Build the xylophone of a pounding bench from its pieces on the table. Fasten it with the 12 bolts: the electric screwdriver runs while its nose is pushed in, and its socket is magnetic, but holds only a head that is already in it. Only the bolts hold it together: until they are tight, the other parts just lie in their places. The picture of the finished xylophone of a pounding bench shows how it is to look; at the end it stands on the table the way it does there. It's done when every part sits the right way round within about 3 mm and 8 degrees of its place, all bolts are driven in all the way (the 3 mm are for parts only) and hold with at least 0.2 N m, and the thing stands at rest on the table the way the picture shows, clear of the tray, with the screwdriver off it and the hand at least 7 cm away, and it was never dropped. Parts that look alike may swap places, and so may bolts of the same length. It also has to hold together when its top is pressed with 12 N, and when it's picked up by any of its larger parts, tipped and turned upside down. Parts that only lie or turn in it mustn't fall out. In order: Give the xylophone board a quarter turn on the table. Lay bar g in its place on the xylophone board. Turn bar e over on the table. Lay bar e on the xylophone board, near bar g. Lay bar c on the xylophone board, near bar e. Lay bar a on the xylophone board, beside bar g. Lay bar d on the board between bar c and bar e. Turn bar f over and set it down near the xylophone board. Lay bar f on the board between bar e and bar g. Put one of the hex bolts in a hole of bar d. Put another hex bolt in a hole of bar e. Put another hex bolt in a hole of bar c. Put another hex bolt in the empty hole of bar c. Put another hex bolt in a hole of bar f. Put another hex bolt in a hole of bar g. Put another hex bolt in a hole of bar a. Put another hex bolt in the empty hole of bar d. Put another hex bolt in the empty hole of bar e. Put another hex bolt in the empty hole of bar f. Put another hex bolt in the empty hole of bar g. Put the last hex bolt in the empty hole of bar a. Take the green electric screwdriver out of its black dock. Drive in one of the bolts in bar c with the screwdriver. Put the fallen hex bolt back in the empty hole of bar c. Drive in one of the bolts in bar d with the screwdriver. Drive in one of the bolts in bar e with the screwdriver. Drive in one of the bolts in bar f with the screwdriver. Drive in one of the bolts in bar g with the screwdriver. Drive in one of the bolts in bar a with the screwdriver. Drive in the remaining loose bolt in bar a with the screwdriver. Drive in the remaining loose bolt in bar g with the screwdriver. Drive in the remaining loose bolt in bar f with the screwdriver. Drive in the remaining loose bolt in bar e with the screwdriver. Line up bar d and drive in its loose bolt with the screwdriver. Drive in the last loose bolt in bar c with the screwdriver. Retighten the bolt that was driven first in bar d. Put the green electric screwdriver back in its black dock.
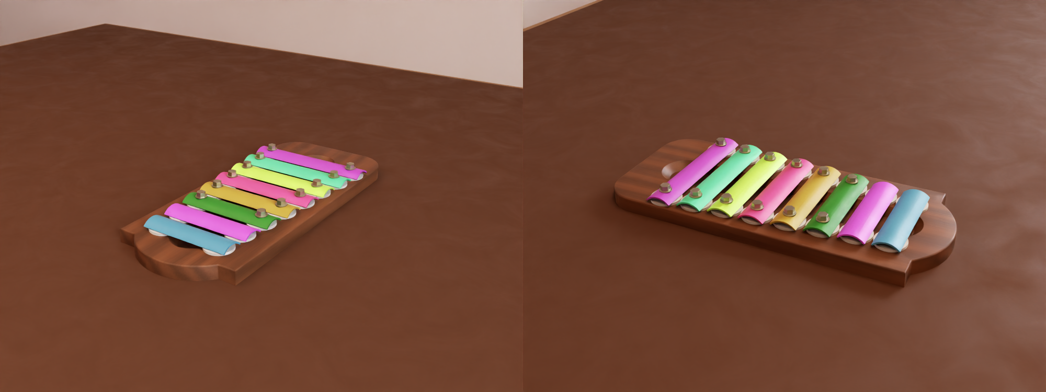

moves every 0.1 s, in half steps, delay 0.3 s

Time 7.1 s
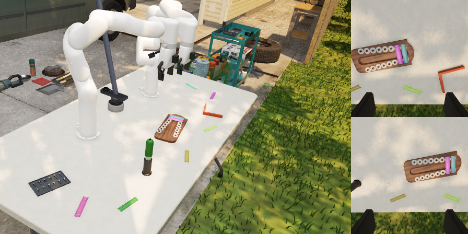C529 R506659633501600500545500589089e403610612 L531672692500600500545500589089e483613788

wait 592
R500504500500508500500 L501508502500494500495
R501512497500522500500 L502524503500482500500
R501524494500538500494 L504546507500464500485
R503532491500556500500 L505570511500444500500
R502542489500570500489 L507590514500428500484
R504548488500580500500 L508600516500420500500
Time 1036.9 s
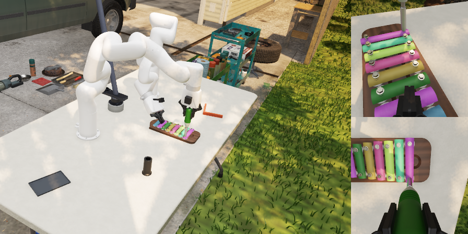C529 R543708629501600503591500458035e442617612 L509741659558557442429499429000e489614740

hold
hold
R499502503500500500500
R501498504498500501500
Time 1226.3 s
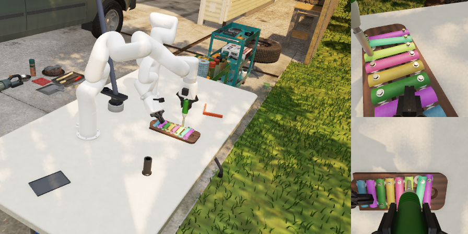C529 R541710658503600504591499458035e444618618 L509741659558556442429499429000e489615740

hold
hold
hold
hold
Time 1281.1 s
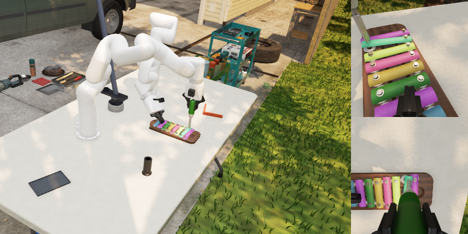C529 R549708653504600507591499458035e449621616 L509741659558556442429499429000e489615740

hold
hold
hold
hold
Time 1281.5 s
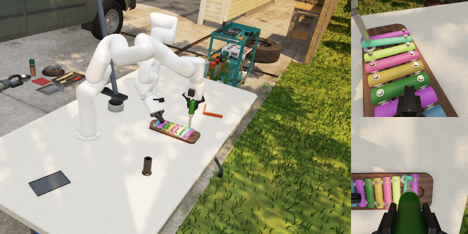C529 R549708653504600507591499458035e449621616 L509741659558556442429499429000e489615740

hold
hold
hold
hold
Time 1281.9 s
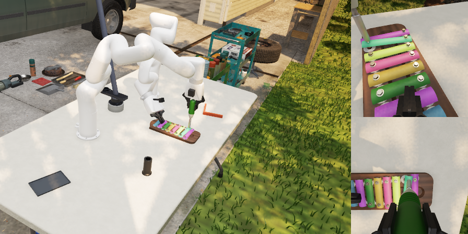C529 R549708653504600507591499458035e449621616 L509741659558556442429499429000e489615740

hold
hold
hold
hold
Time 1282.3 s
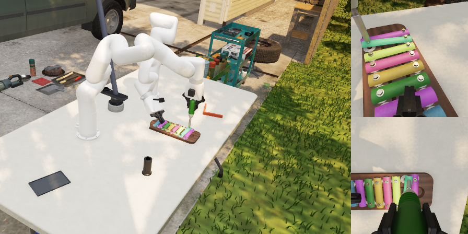C529 R549708653504600507591499458035e449621616 L509741659558556442429499429000e489615740

hold
hold
hold
hold
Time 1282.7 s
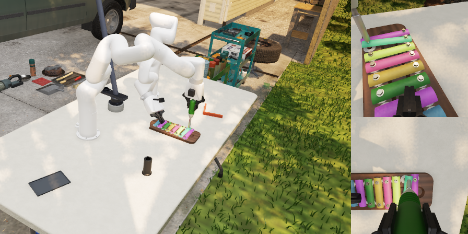C529 R549708653504600507591499458035e449621616 L509741659558556442429499429000e489615740

hold
R499502503497500499500
R499500503
R501500504496500501500
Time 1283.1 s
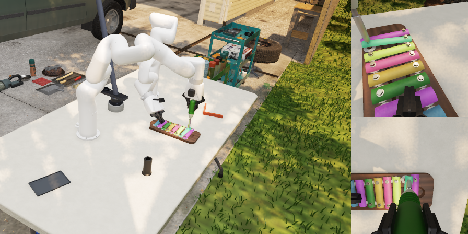C529 R549708653504600507591499458035e449621616 L509741659558556442429499429000e489615740

R501498504
R501496504
R501494502
R501492502
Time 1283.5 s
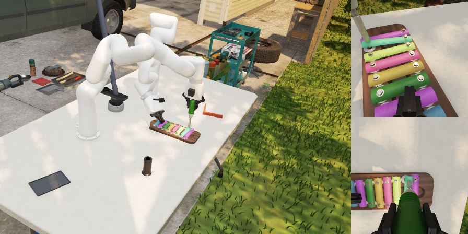C529 R549708653504600506591499458035e449621616 L509741659558556442429499429000e489615740

R501490502
R501490502
R501492502
hold
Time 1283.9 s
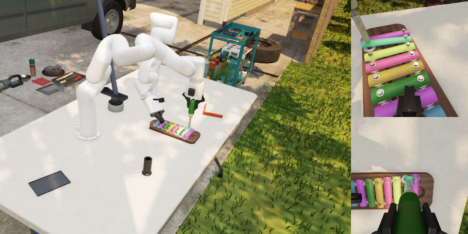C529 R549707654504600505591499458035e449621616 L509741659558556442430499429000e489614740

hold
hold
hold
hold
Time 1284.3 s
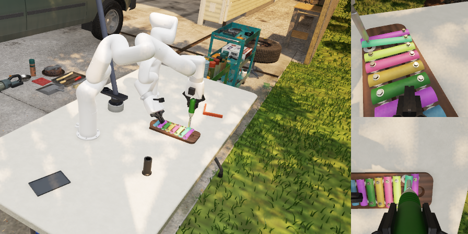C529 R549706654504600504591499458035e449621616 L509741659558556442430499429000e489614740

hold
hold
hold
hold
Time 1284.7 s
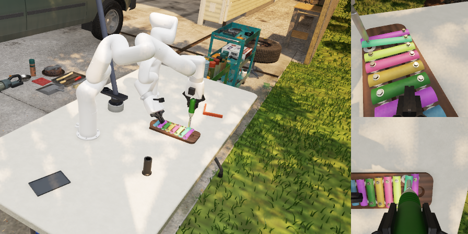C529 R549706654504600504591499458035e449621616 L509741659558556442430499429000e489614740

hold
hold
hold
hold
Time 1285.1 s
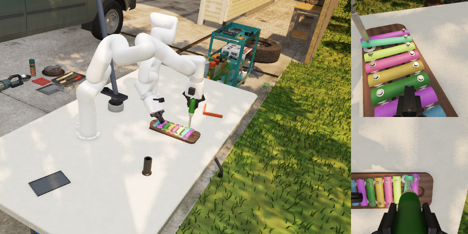C529 R549706654504600504591499458035e449621616 L509741659558556442430499429000e489614740

hold
hold
hold
hold
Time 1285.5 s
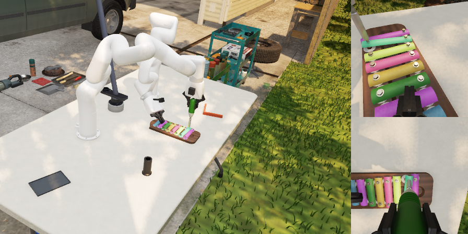C529 R549706654504600504591499458035e449621616 L509741659558556442430499429000e489614740

hold
hold
hold
hold
